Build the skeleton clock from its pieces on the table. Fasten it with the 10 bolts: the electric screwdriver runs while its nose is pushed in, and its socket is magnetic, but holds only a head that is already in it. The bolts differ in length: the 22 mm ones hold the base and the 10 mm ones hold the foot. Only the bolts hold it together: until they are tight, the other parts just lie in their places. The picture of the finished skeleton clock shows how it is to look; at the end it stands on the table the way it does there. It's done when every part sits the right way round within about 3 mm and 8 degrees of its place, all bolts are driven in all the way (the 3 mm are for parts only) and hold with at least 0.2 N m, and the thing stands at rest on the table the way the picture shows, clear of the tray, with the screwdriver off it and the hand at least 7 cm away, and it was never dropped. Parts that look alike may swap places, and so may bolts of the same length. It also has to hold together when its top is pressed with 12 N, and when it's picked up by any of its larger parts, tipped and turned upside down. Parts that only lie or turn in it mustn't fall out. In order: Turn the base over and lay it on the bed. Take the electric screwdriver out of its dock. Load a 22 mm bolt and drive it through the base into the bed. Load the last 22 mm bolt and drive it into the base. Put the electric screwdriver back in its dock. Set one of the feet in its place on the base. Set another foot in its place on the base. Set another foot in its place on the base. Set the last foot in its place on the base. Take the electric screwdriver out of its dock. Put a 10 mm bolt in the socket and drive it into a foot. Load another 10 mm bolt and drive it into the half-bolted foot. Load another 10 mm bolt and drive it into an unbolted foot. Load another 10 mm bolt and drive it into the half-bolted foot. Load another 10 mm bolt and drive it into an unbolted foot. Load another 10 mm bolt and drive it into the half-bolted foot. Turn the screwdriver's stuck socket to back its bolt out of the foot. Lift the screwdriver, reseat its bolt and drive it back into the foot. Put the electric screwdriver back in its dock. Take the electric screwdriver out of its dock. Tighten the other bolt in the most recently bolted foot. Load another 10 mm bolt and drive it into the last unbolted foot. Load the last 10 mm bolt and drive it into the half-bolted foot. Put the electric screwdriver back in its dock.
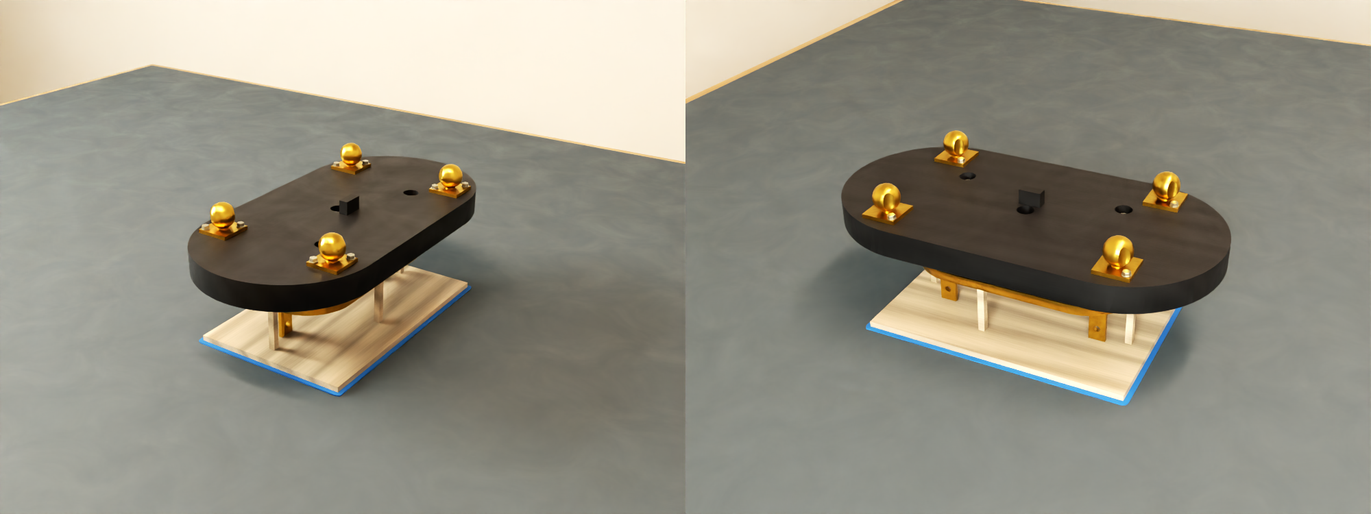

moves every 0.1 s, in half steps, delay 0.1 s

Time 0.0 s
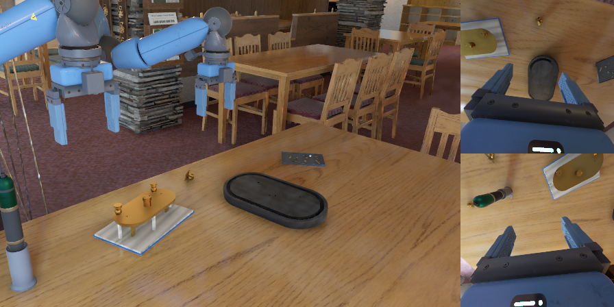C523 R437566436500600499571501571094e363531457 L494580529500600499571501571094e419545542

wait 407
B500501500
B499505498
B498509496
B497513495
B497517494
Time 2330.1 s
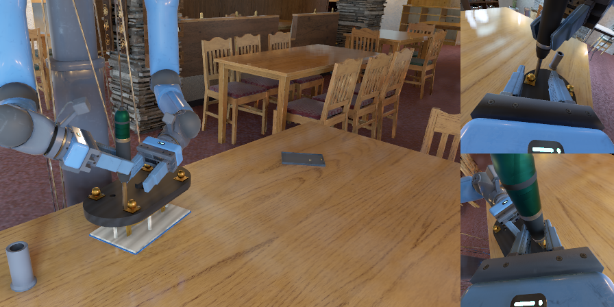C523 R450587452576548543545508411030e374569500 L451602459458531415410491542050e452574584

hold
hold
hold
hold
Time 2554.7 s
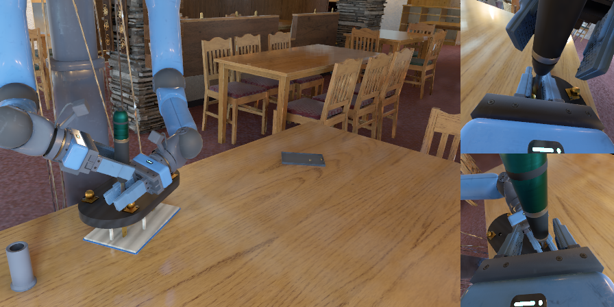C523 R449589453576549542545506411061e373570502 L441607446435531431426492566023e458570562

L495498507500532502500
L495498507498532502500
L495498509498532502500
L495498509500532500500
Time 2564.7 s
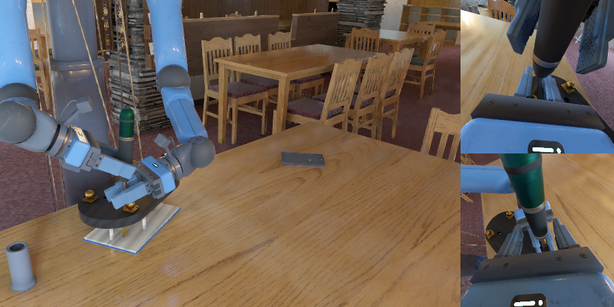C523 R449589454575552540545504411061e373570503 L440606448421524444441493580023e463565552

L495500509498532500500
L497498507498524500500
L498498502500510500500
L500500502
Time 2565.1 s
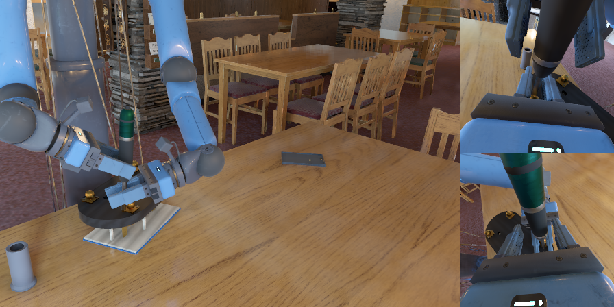C523 R449589454575552540545504411061e373570503 L439606449410523462460495591023e468557539

hold
hold
hold
hold
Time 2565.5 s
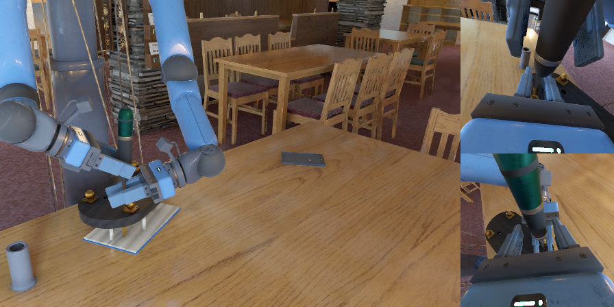C523 R449589454575552540545504411061e373570503 L439606449410523463460494592023e468556538

hold
hold
hold
hold
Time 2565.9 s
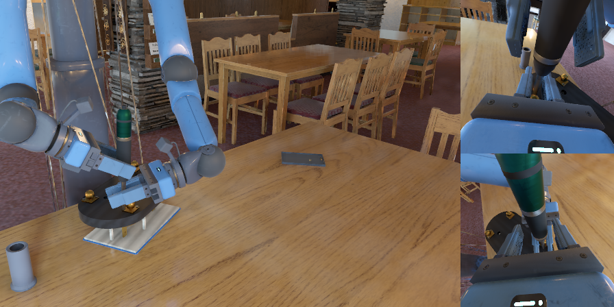C523 R449589454575552540545504411061e373570503 L439606449410523463460494592023e468556538

hold
hold
hold
hold
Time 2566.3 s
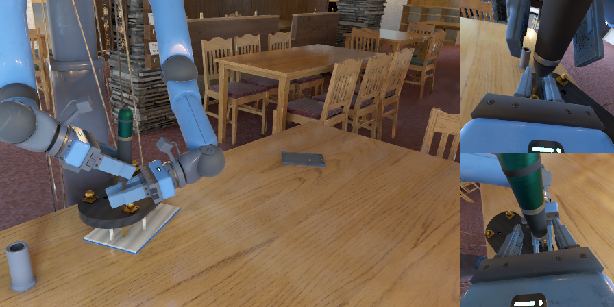C523 R449589454575552540545504411061e373570503 L439606449410523463460494592023e468556538

hold
hold
hold
hold
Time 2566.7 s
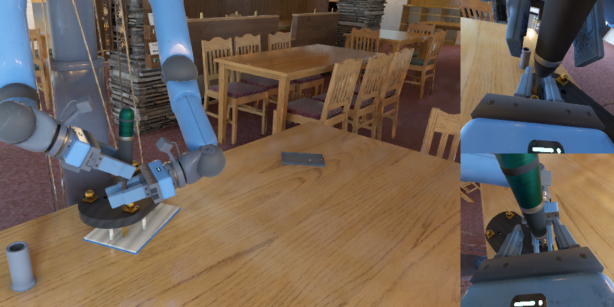C523 R449589454575552540545504411061e373570503 L439606449410523463460494592023e468556538

hold
hold
hold
hold
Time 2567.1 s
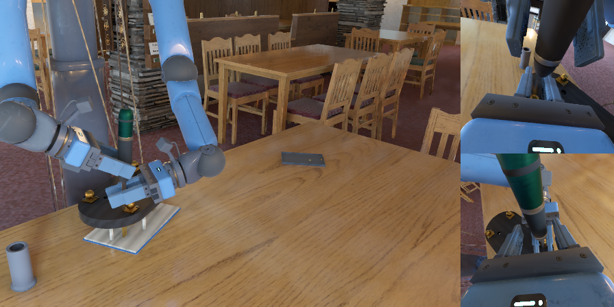C523 R449589454575552540545504411061e373570503 L439606449410523463460494592023e468556538

hold
hold
hold
hold
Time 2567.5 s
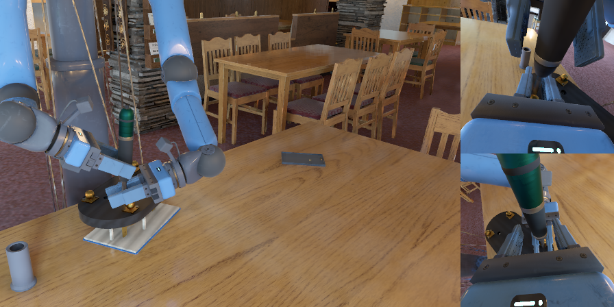C523 R449589454575552540545504411061e373570503 L439606449410523463460494592023e468556538

hold
hold
hold
hold
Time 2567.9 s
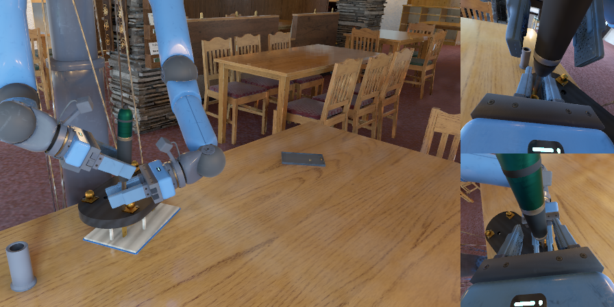C523 R449589454575552540545504411061e373570503 L439606449410523463460494592023e468556538

hold
hold
hold
hold
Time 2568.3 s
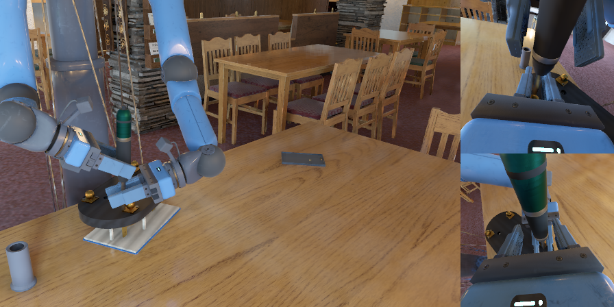C523 R449589454575552540545504411061e373570503 L439606449410523463460494592023e468556538

hold
hold
hold
hold
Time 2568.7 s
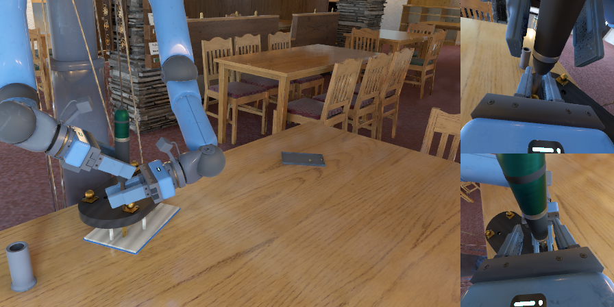C523 R449589454575552540545504411061e373570503 L439606449410523463460494592023e468556538

hold
hold
hold
hold
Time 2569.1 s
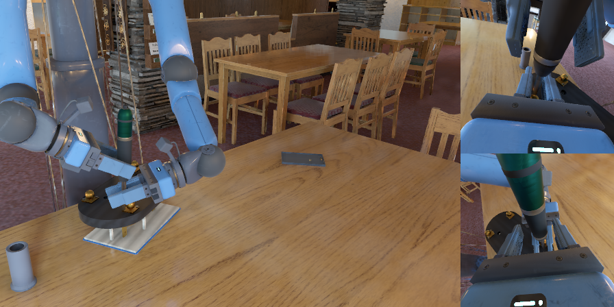C523 R449589454575552540545504411061e373570503 L439606449410523463460494592023e468556538

L500498500500500502503
L500498500498500502500
L500500500498500502477
hold
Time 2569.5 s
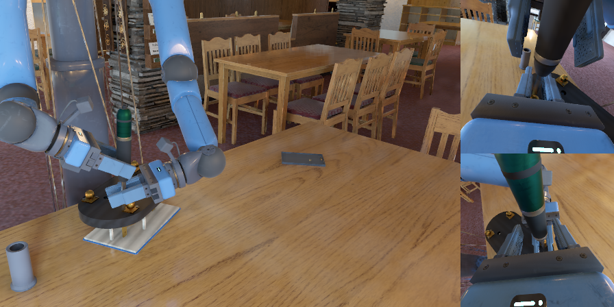C523 R449589454575552540545504411061e373570503 L439605449410522463460494592023e469556538

hold
hold
L500498500
hold
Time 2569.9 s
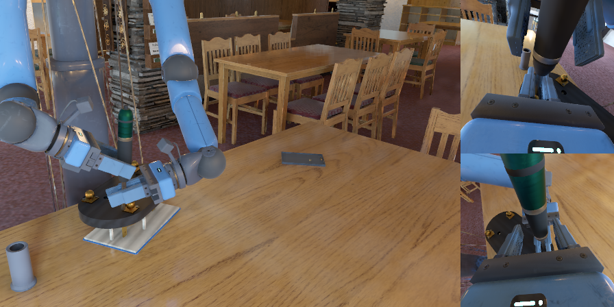C523 R449589454575552540545504411061e373570503 L439606449410521463460494592014e469556538

hold
hold
L500498500500496502500
L502500498500488502500
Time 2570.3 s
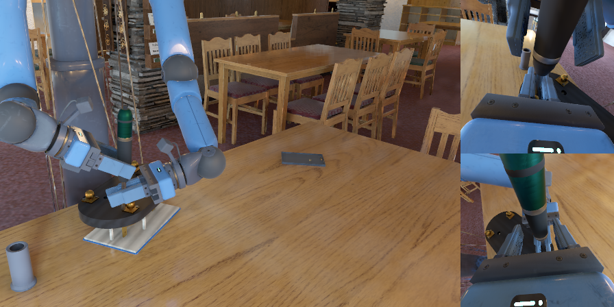C523 R449589454575552540545504411061e373570503 L439606449410522463461494592014e469556538

L503498495500482500500
L503498495500480500500
L503498495500480502500
L503498495500480502500
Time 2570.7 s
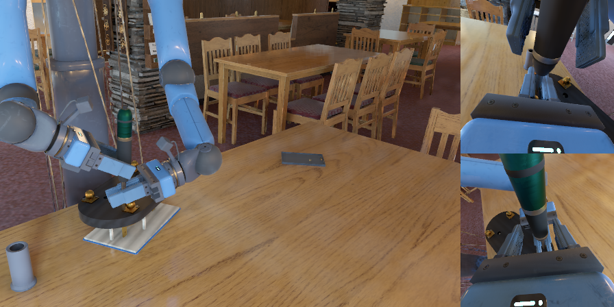C523 R449589454575552540545504411061e373570503 L440606448415522453450494587014e466561545

L503498495500480500500
L505498495500482500500
L506498497500482502500
L508498497500480500500
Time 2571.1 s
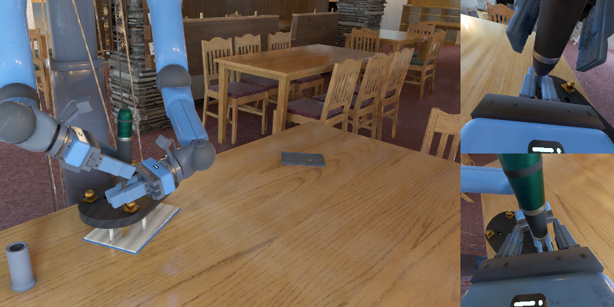C523 R449589454575552540545504411061e373570503 L440606447422522441438493578014e463566553

L508498497500480500500
L507498495500480500500
L508498497500482500500
L508498497500482500500
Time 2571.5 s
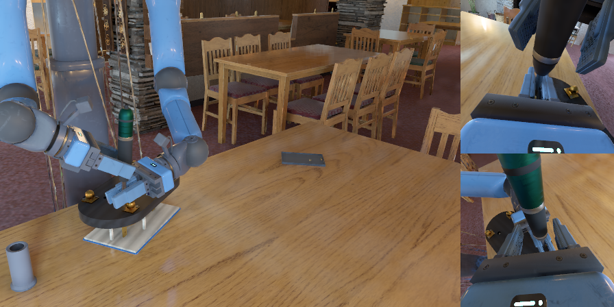C523 R449589454575552540545504411061e373570503 L441606446432522430427493568014e459569560

L508498497500480500500
L508498499500480500500
L508498499500480500500
L508498499502482500500
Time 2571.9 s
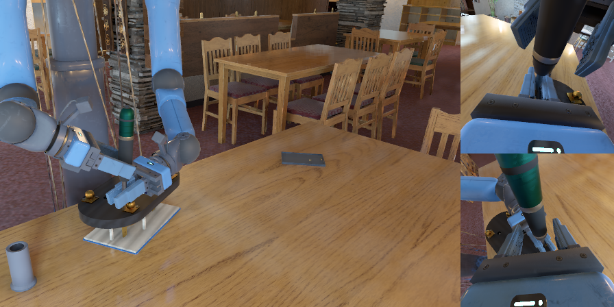C523 R449589454575552540545504411061e373570503 L442606446443521421418493557014e457571566

L508498499502482500500
L508498499500480500500
L508498499500484500500
hold
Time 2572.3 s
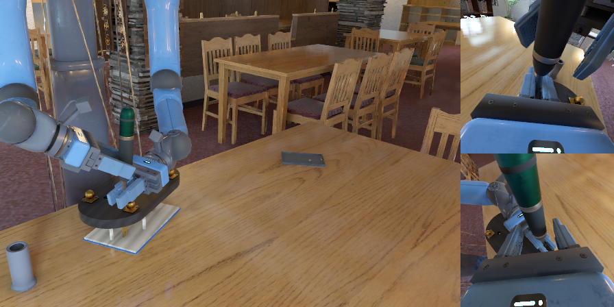C523 R449589454575552540545504411061e373570503 L443606445455522413411492545014e454572572

hold
hold
hold
hold
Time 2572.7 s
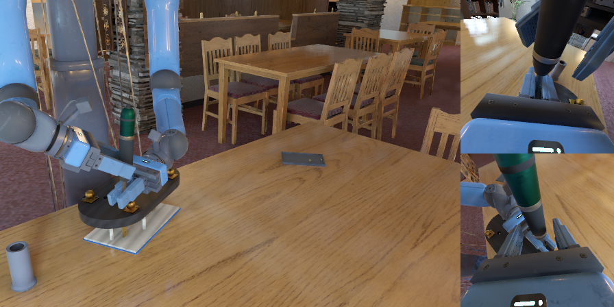C523 R449589454575552540545504411061e373570503 L443606445457522412410492542014e454573572

hold
L504498499500500500515
R502500502498500500500 L504498499500500500509
R502500502496500501500
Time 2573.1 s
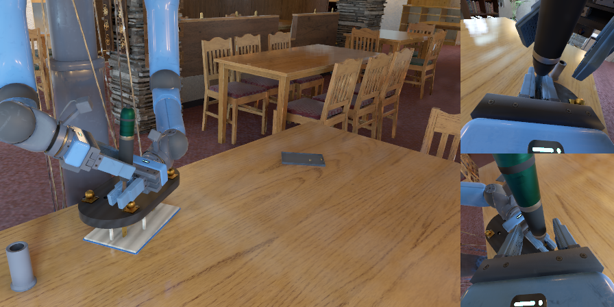C523 R449589454575552540545504411061e373570503 L443606445457522412410492542014e454573572

R501500504494498499500
L500502502500502500500
R498498502496500501500 L494504503500512498500
R498498502496500501500 L490502503498526498500
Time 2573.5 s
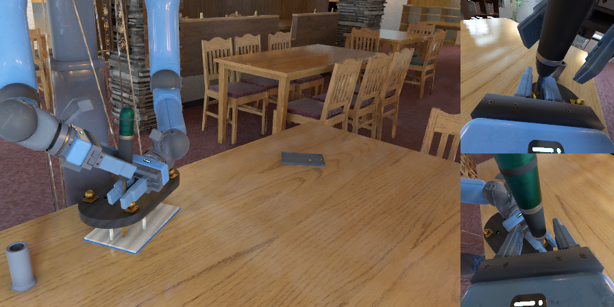C523 R450589454575553539546501411061e373570504 L444605445457522412410492542023e454572572

L490500503498532498500
L492500503498532498500
L493502505498532498500
L493500507498532498500
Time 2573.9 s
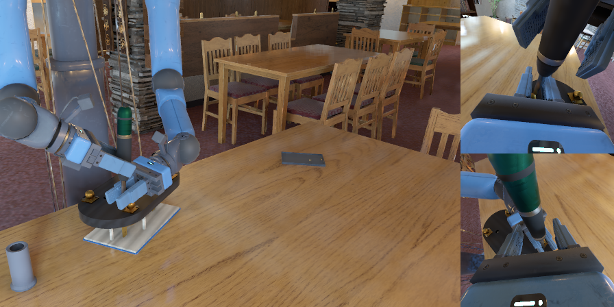C523 R449589455575554538546499411061e373570504 L442606446440521423420494560023e457571565

L493498507498532498500
L493498507498532498500
L493498507498532500500
L493500507498532500500
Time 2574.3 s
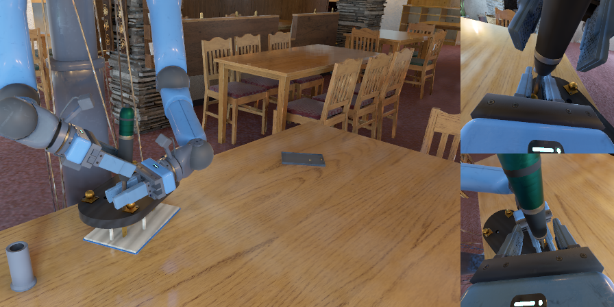C523 R449589455575554538546499411061e373570504 L441606447423520439437497578023e462566554

L495500507498532498500
L497500507498532498500
L499498504500520498500
hold
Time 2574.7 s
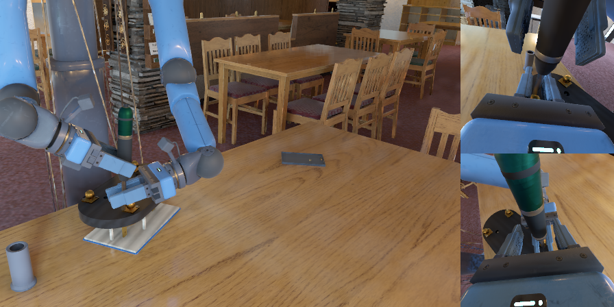C523 R449589455575554538546499411061e373570504 L440606449411519458457499590023e468557540

L498500502500502500500
R500498502
hold
L500500500
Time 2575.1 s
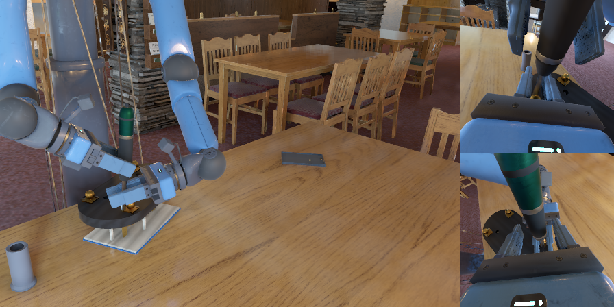C523 R449589455575554538546499411061e373570504 L439605449410519461460499592023e469555537

hold
hold
hold
hold
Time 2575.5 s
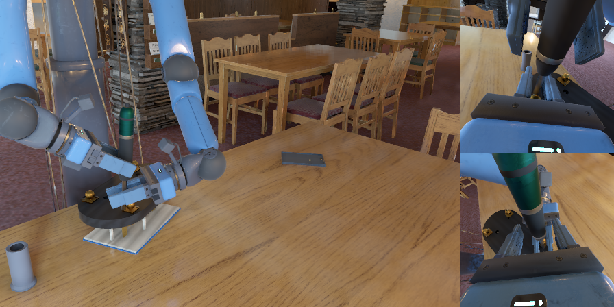C523 R449589454575554538546499411061e373570504 L439606449410519461460499592023e469556537

hold
hold
hold
hold
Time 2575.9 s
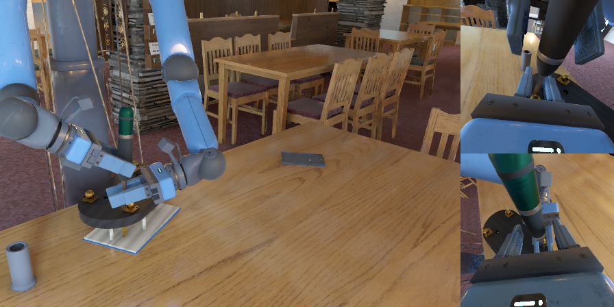C523 R449589455575554538546499411061e373570504 L439606449410519461460499592023e469556537

hold
hold
hold
hold
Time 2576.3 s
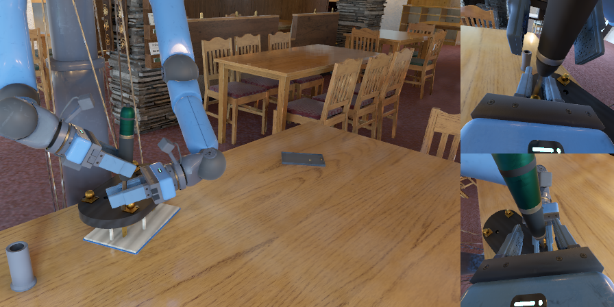C523 R449589455575554538546499411061e373570504 L439606449410519461460499592023e469556537

hold
hold
hold
hold
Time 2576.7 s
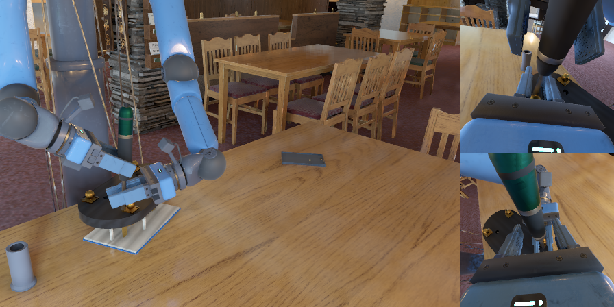C523 R449589455575554538546499411061e373570504 L439606449410519461460499592023e469556537

hold
hold
hold
hold
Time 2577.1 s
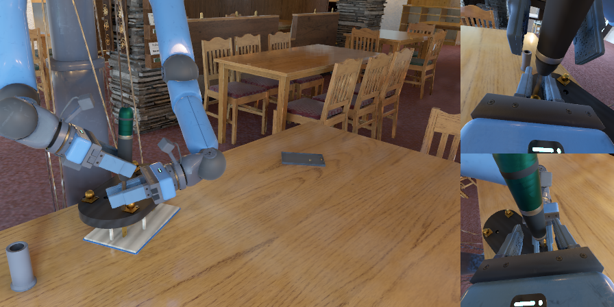C523 R449589455575554538546499411061e373570504 L439606449410519461460499592023e469556537

hold
hold
hold
hold
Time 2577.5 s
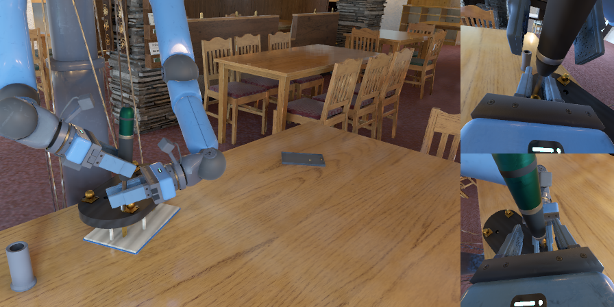C523 R449589455575554538546499411061e373570504 L439606449410519461460499592023e469556537

hold
hold
hold
hold
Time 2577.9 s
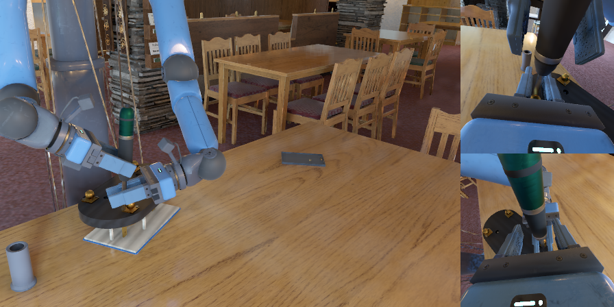C523 R449589455575554538546499411061e373570504 L439606449410519461460499592023e469556537

hold
hold
hold
hold
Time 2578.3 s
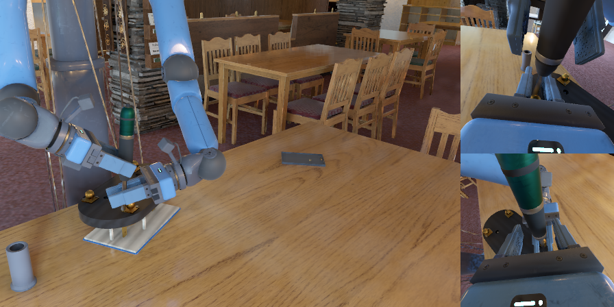C523 R449589455575554538546499411061e373570504 L439606449410519461460499592023e469556537

hold
hold
hold
hold
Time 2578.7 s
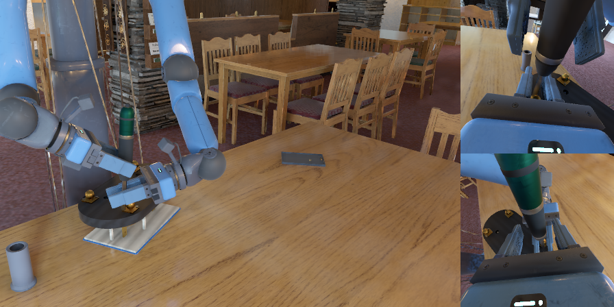C523 R449589455575554538546499411061e373570504 L439606449410519461460499592023e469556537

hold
L498498502500500498500
L496498503499500496477
hold
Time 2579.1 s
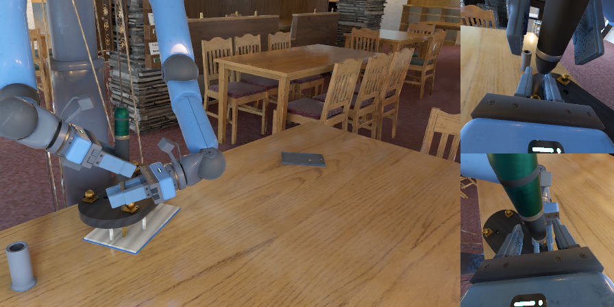C523 R449589455575554538546499411061e373570504 L439605449410520461460500592023e469556538

hold
hold
hold
hold
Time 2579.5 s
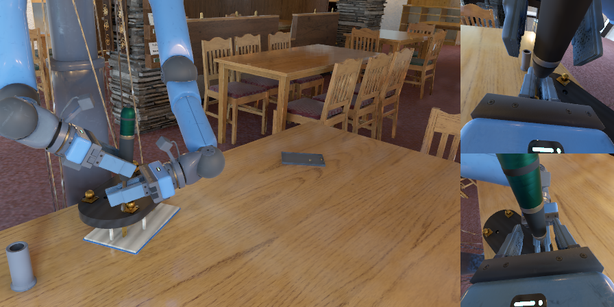C523 R449589455575554538546499411061e373570504 L439605449410521461460500592014e468557539

L500500500498498500500
L502500500498492500500
L504500497500486500500
L503500495502482500500
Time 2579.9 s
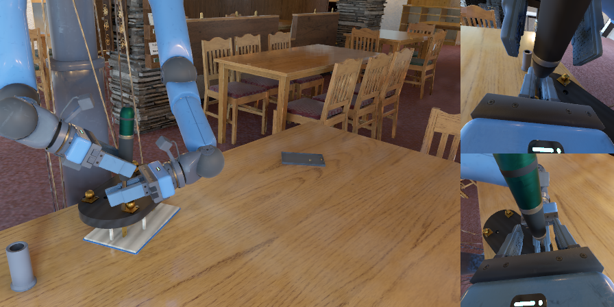C523 R449589455575554538546499411061e373570504 L439605449411520459458501591014e467558541

L505498495500480502500
L503498495500480502500
L503498495500480500500
L503498495500480502500
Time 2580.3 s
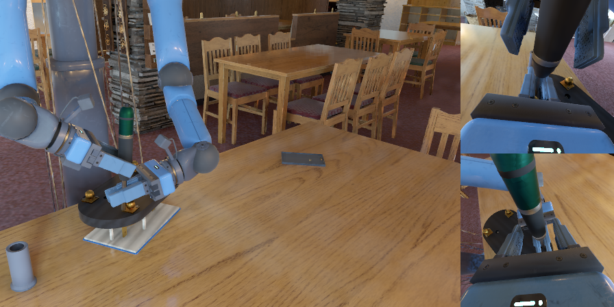C523 R449589455575554538546499411061e373570504 L439605448418521447446500584014e464564549

L505498495500480502500
L506498497500480500500
L506498497500480500500
L506498497500482502500
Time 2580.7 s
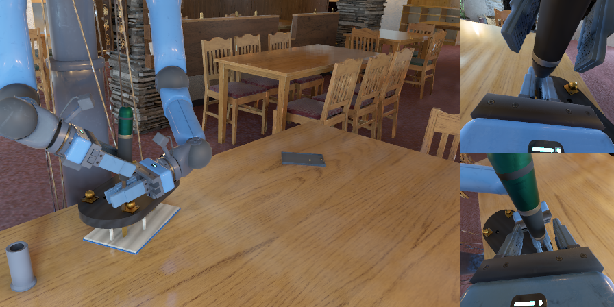C523 R449589455575554538546499411061e373570504 L440605447427521435434500575014e461568557

L506498497500482500500
L506498497500480500500
L506500499500480500500
L506500499500482500500
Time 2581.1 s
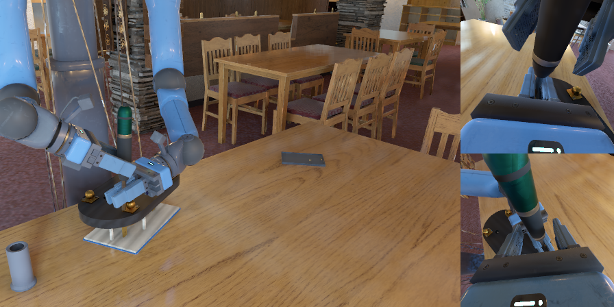C523 R449589455575554538546499411061e373570504 L441605446437520425424500565014e458570564

L508500501502482500500
L508500499502480500500
L508500501500480500500
L508500501500482502500
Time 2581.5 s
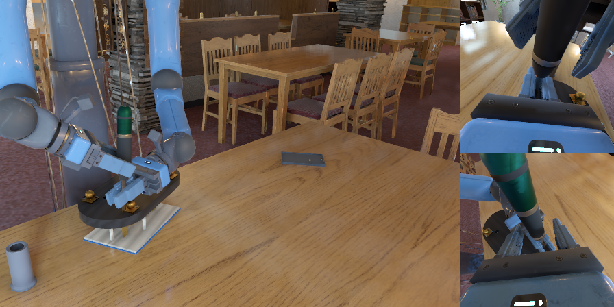C523 R449589454575554538546499411061e373570504 L442605446448521417415500553014e455572569

L508500501502482502500
L506500501502488500500
hold
hold
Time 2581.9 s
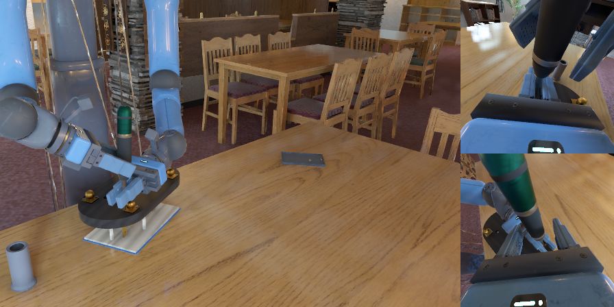C523 R449589454575554538546499411061e373570504 L443605445459521411409499542014e454573573

hold
hold
hold
hold
